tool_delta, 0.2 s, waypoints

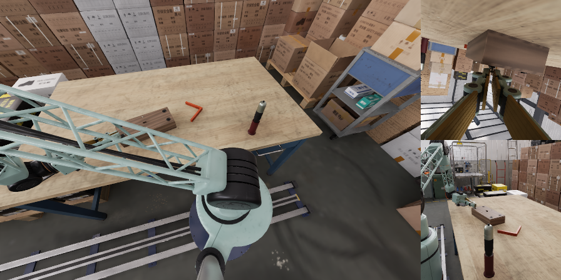R -492 582 429, 70 15 70, -71 7 70, 6. Base. Camera 668, 0 82 57, 100 0 0

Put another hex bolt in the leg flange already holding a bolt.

R502501501500500500499 B500500500
